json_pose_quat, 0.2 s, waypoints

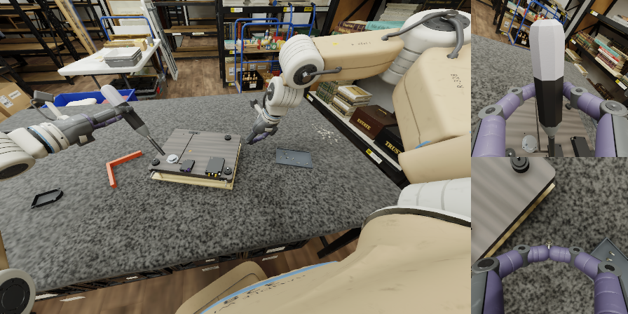R 458 -328 877, 38 -3 -92, 3 -100 5, 0, tips 0 -8 130, 0 6 130. L 603 35 1024, 57 -80 -16, -63 -56 54, 25, tips 0 21 145, 0 -21 146. Base. Head -29 46. Camera 106 -41 1254, 61 -34 -72, -49 -87 0
{"right": {"position": [0.458, -0.328, 0.877], "rotation": [0.022, 0.980, 0.021, 0.196], "gripper": 0.000, "thumb": [0.000, -0.008, 0.130], "index": [0.000, 0.006, 0.130]}, "left": {"position": [0.603, 0.035, 1.024], "rotation": [0.450, 0.748, -0.142, 0.468], "gripper": 0.025, "thumb": [0.000, 0.021, 0.145], "index": [0.000, -0.021, 0.146]}, "base": [0.000, 0.000, 0.000], "head": [-0.513, 0.796]}

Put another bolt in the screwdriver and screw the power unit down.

{"right": {"position": [0.467, -0.299, 0.883], "rotation": [0.013, 0.975, 0.050, 0.217], "thumb": [0.000, -0.005, 0.129], "index": [0.000, 0.003, 0.128]}, "left": {"position": [0.619, 0.064, 1.023], "rotation": [0.505, 0.734, -0.102, 0.443], "gripper": 0.010, "thumb": [0.000, -0.008, 0.130], "index": [0.000, 0.023, 0.119]}}
